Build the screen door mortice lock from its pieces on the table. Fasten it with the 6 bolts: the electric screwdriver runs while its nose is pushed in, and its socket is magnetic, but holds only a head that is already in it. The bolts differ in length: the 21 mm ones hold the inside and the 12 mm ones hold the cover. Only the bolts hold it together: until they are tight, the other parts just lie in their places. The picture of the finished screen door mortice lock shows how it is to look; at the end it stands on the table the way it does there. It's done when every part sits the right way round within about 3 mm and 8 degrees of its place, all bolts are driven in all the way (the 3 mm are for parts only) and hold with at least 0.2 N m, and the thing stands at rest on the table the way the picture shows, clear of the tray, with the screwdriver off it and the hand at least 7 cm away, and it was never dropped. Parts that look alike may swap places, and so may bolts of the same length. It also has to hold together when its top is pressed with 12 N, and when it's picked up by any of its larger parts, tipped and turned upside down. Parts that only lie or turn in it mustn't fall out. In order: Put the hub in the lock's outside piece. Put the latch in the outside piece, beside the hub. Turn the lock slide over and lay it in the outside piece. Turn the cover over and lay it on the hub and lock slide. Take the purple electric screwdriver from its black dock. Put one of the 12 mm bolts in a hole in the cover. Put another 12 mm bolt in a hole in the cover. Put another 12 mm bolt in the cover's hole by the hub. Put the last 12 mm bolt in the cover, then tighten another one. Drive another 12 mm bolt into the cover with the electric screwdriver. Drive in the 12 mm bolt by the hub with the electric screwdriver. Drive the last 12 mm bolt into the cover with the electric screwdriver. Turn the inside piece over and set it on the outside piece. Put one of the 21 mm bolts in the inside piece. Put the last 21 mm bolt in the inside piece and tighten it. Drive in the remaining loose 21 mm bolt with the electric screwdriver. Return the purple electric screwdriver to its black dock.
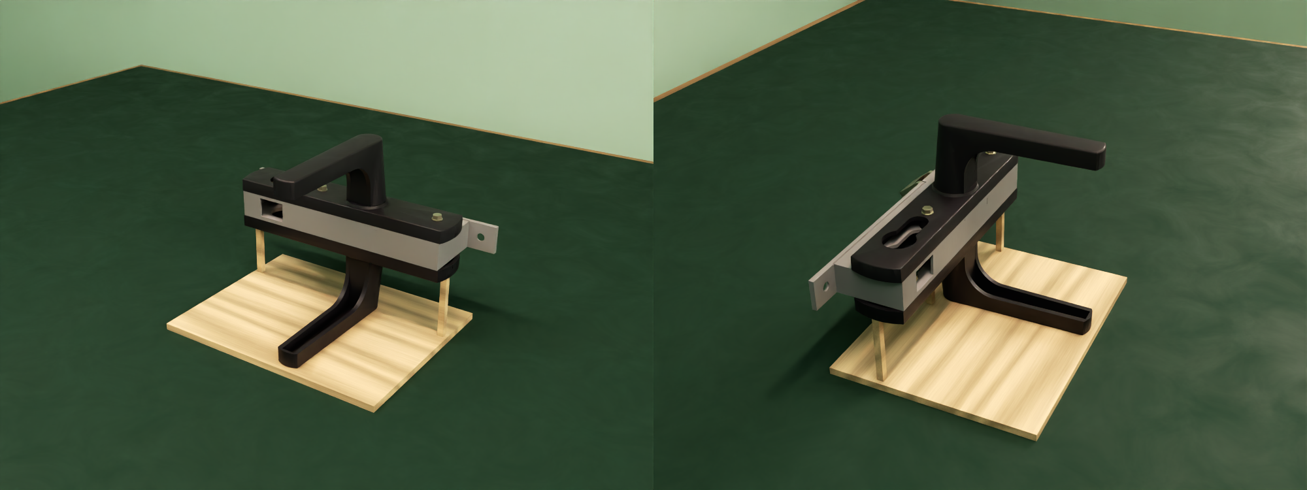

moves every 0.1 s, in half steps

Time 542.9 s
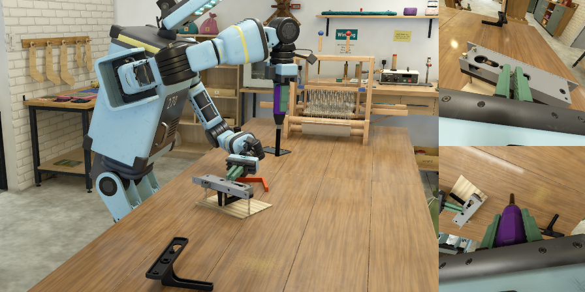C514 R545565602500600500528500404034e473533585 L511636663457522413410500544009e501623780

hold
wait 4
L500500500500500500514
L500500500500500500509
hold
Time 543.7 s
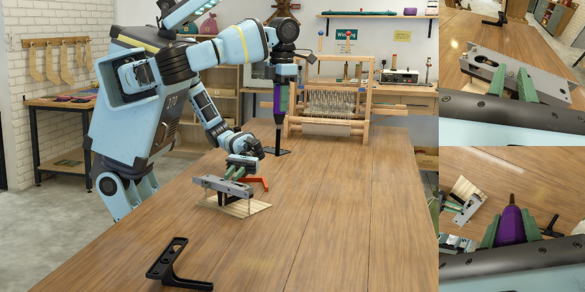C514 R545565602500600500528500404034e473533585 L511636662457522413410500544020e501623780

hold
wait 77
L501498502
L501492506
L505484513
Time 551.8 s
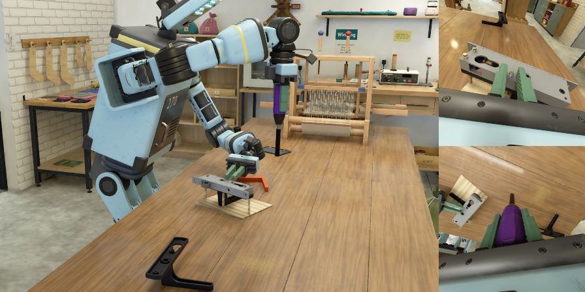C514 R545565602500600500528500404034e473533585 L511635663457522413410500544018e502623781

L509474523
L513470537504500500525
L518470554507500500500
L522480573512498500500
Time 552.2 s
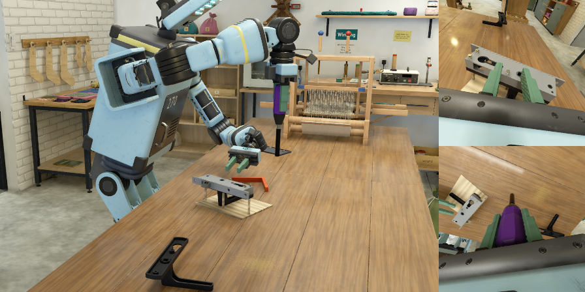C514 R545565602500600500528500404034e473533585 L514629671457525413410499544040e504621788

L524494588517498501500
L525506597520498502500
L527512600522496501500
L526514603522496501500
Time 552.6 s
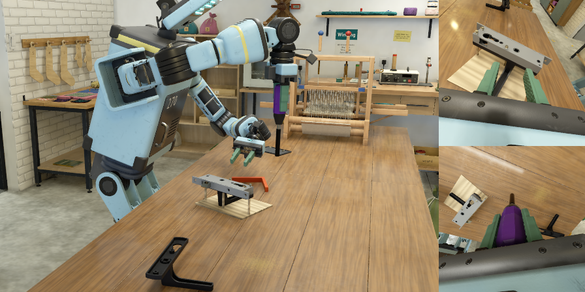C514 R545565602500600500528500404034e473533585 L520630691459537416409492541043e506615805

L525514604522496501500
L526514603522496501500
L526514603523496500500
L526514603522496498500
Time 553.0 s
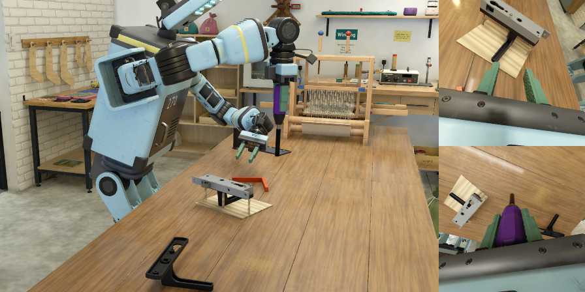C514 R545565602500600500528500404034e473533585 L526633713462550422408485536043e505606821

L528514605521496499500
L528514605522494501500
L528514605523494500500
L526516606522494498500
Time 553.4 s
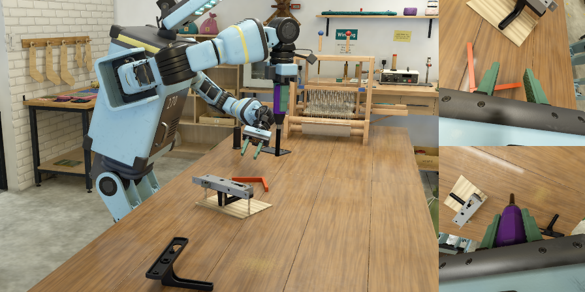C514 R545565602500600500528500404034e473533585 L532636736465562430406480529043e503595834

L528514605521492499500
L526512603521492499500
L528512605522494498500
L526514606522494498500
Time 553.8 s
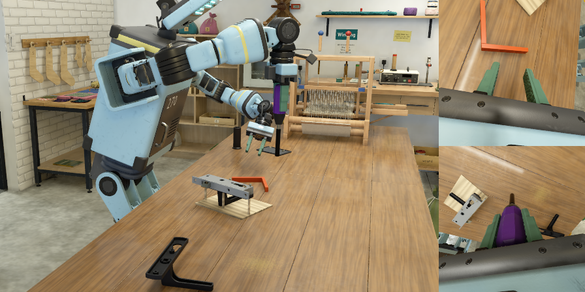C514 R545565602500600500528500404034e473533585 L538638758470573439405478520043e499584844

L528514605521492497500
L528514605521492497500
L529514606521490497500
L529514606521490497500
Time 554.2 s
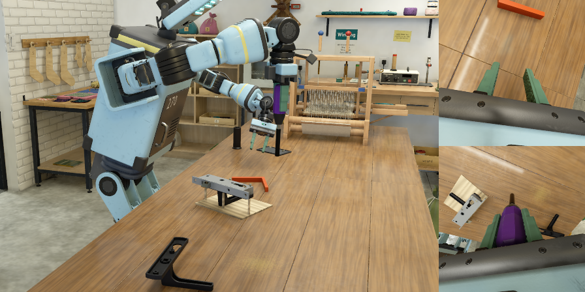C514 R545565602500600500528500404034e473533585 L544642781475582449403477510043e495575850

L528512605521492497500
L528512605521492497500
L529510606520490495500
L530510608520490495500
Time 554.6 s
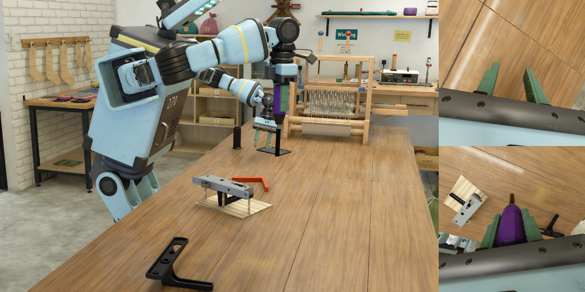C514 R545565602500600500528500404034e473533585 L550644804481590461402479500043e493568853

L529512606520490495500
L529512606520490495500
L527512607520490495500
L527512607520490495500
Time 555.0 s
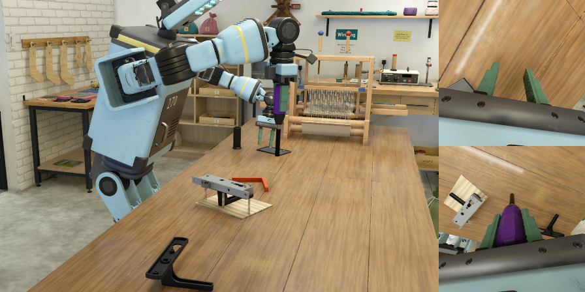C514 R545565602500600500528500404034e473533585 L556646827487595473402483490043e492566853

L527514607521488492500
L528512605521488492500
L528510605519490493500
L527510600518490491500
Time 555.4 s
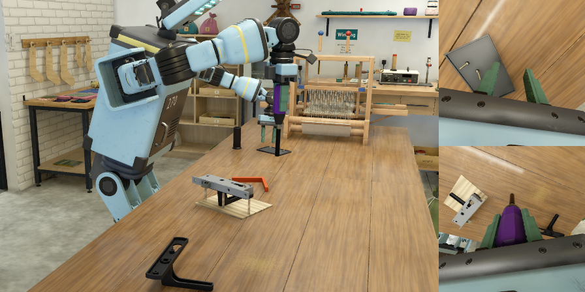C514 R545565602500600500528500404034e473533585 L562649850493599486402490480043e494568853

L525516597518490491500
L523518586516492492500
L519518568513492495500
L516516546510494497500
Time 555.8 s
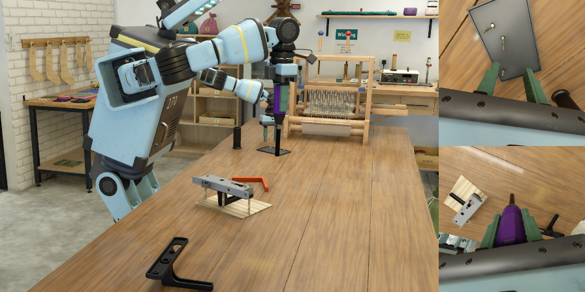C514 R545565602500600500528500404034e473533585 L567652868498600497404497473043e497572850

L510514524505498497500
L503510510
L500508504502500499500
hold
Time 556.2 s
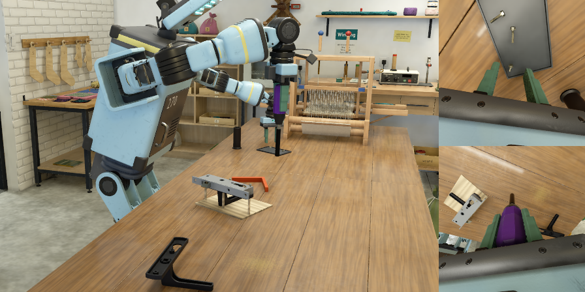C514 R545565602500600500528500404034e473533585 L568655872500600499404499472043e499575848

hold
hold
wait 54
L500502500500500500473
L500504500
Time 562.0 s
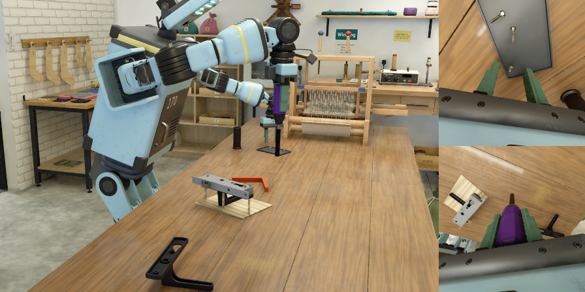C514 R545565602500600500528500404034e473533585 L568655872500600499404499472042e499575848

L500508500
L500512500
L500516500
L500518500
